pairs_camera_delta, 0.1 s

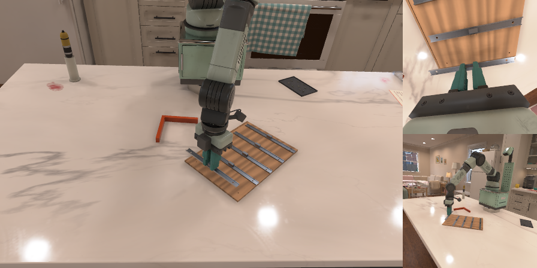R 28 82 851, -4 78 62, 71 47 -53, 17. Camera 649, 4 -78 -62

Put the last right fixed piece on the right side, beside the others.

position x=+16 y=+9 z=-1 rotation rx=-0.1 ry=+0.3 rz=+0.3 grip=-7
